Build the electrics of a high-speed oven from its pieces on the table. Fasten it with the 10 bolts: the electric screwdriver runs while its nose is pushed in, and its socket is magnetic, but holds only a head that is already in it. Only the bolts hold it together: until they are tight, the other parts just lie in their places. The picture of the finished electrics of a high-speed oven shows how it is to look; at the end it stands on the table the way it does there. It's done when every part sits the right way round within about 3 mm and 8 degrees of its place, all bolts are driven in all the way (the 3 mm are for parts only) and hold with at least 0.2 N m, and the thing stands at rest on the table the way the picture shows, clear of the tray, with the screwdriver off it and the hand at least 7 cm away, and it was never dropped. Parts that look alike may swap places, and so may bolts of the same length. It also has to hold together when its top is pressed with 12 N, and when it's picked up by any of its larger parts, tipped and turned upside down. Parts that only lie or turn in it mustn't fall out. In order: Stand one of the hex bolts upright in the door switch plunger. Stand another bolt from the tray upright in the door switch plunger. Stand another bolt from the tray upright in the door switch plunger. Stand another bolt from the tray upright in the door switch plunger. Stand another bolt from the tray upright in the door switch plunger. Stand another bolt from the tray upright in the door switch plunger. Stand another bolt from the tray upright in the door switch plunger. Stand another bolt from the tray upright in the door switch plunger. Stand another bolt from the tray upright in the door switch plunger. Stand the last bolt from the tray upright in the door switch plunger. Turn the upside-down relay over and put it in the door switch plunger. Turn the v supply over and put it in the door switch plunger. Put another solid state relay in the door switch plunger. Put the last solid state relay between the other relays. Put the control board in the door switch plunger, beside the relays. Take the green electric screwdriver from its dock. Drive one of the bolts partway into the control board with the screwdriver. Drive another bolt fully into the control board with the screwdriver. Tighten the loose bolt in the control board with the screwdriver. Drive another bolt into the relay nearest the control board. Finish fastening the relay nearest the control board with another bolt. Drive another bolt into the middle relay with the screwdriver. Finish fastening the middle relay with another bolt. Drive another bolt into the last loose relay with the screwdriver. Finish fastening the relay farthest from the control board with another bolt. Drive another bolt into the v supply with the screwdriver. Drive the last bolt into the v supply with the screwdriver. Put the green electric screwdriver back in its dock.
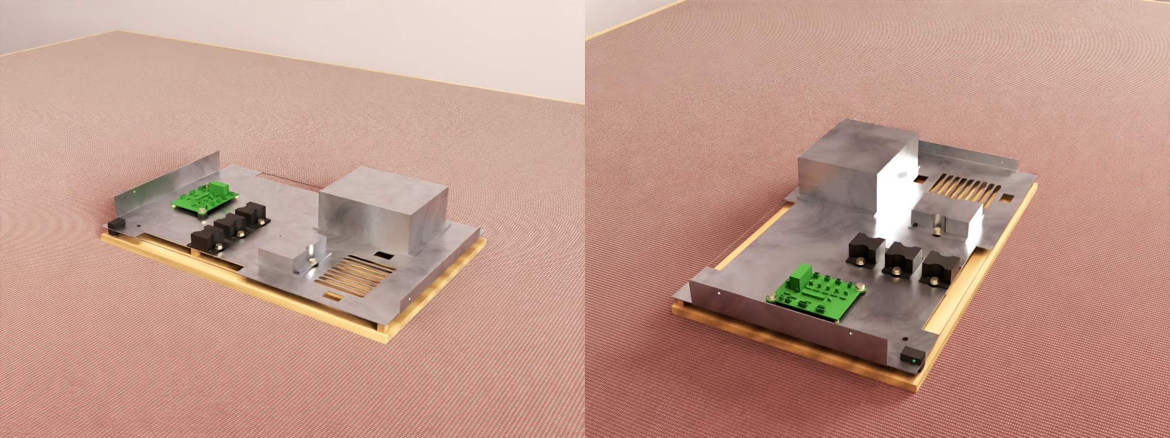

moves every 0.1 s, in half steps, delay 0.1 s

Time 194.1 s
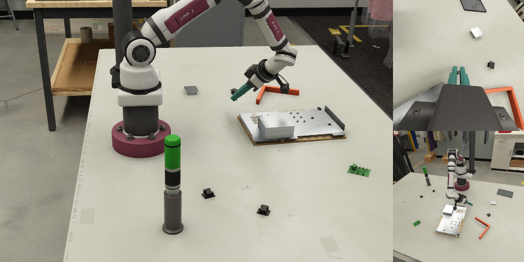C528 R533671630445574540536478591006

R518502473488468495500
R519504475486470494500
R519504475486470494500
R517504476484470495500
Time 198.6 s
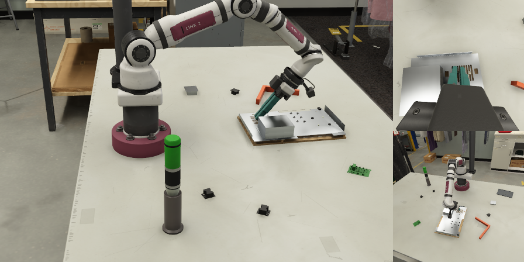C528 R549678609442582499499500600006

R500500500
hold
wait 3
R502502499
R502504499
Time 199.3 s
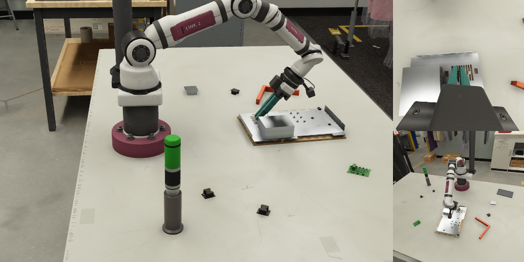C528 R549678609442582499499500600006

R504506500
R504506500
R504504500
hold
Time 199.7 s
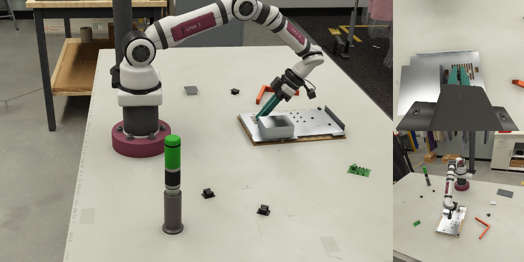C528 R550679609442582499499500600006

R500502500
R500502500
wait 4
R500502500500500500506
hold
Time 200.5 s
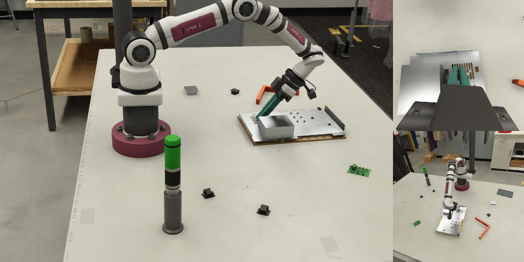C528 R550679609442582499499500600006

hold
hold
hold
hold
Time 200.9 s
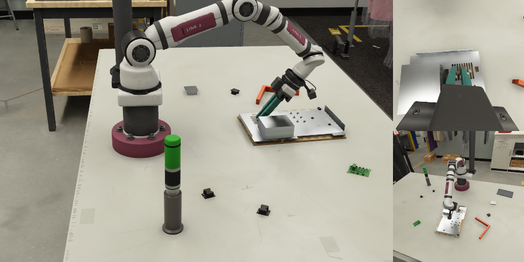C528 R550679609442582499499500600012

hold
hold
hold
hold
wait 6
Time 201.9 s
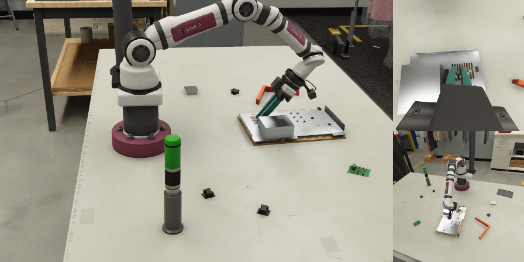C528 R550679609442582499499500600012

hold
hold
hold
hold
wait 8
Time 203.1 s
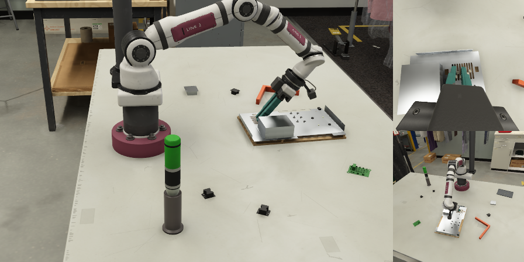C528 R550679609442582499499500600012

hold
hold
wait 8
R500500500
R500494500
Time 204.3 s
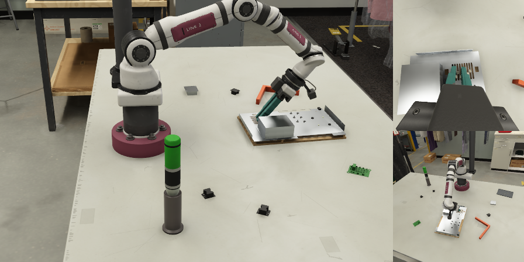C528 R550679609442582499499500600012

R497484504
R494476510502498499500
R488476520504502500500
R484482526507506501500
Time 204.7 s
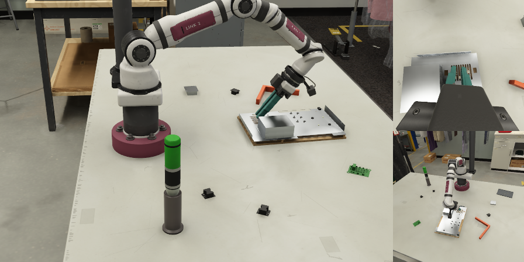C528 R549676610443582500498499600012

R481488530513516503500
R481492530517526503500
R481496530519530502500
R481496530517532503500
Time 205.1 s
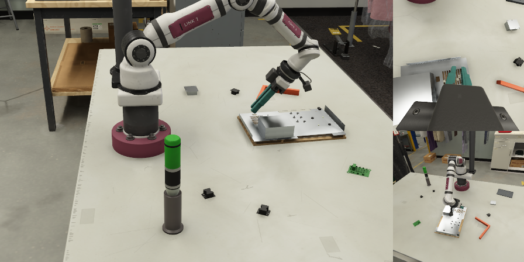C528 R545673617443581516512489599012

R481496530515532504500
R482496531516534505500
R480496532513534504500
R479498533512534505500
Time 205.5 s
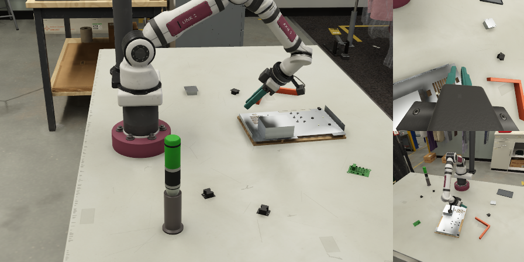C528 R541673624449576541539478589012

R479496533511536504500
R477494534508536503500
R471494537504536504500
R468496543502536504506
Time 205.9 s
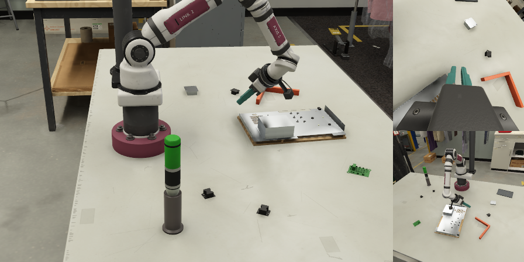C528 R535672632461572557562475574012

R463496547498534501500
R457498548495534498500
R449498550487530493500
R441498552483526488500
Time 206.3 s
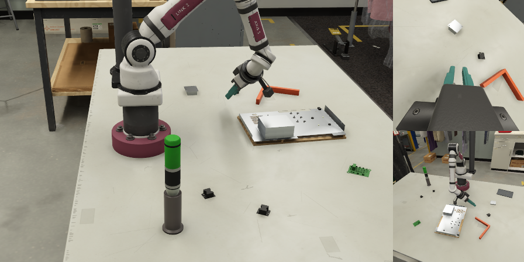C528 R528671641475574562577476559018

R435498553479520486500
R431500550478512482500
R429500547479506479500
R432498543479504479500
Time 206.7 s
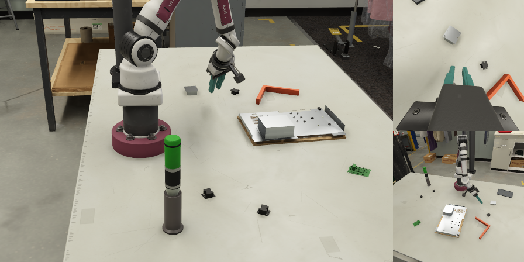C528 R513671652493586551582475552018

R431498541479502481500
R430498544480500483500
R429500547481500485500
R429500549483504484500
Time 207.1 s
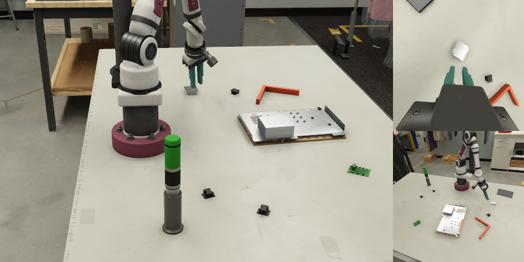C528 R499671661507593536579472554018

R428502552484510486500
R427504555485514487500
R429506556487520493500
R433506554488526499500
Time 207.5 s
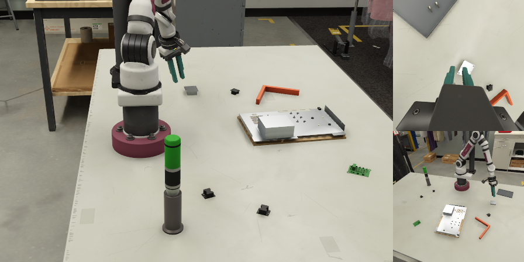C528 R483671672521595523581470551018

R438508551489530505500
R445510546489530510500
R450512543489530514500
R456510542491530518500
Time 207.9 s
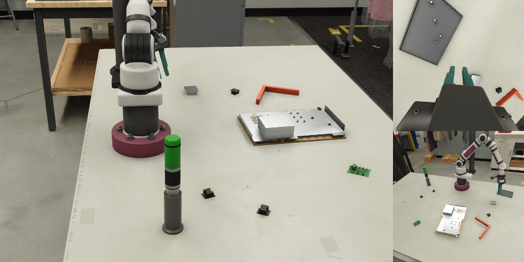C528 R469674682520598507593479531018

R462508539492530520500
R464508536493528521500
R461510538495522521500
R459512543500514518500
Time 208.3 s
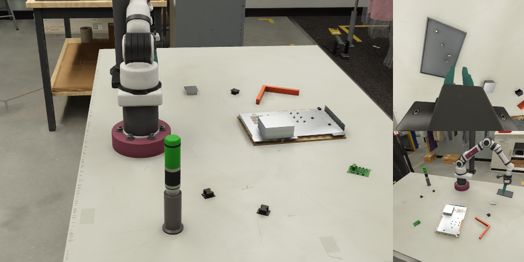C528 R459675690506600497599495513018

R459512543504504512500
R461512542505498506500
R471514535506496504500
R483516524505496502500
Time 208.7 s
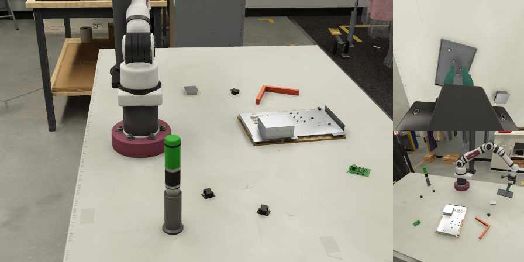C528 R451678697500600498599500511018

R492514515
R496510509503498501500
R498506505
hold
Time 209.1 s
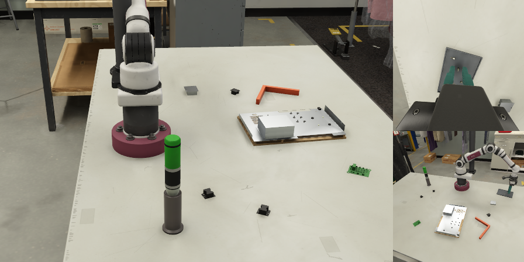C528 R449680699500600499599500513018

hold
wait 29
R500500500500500500493
R500502500
R500504500
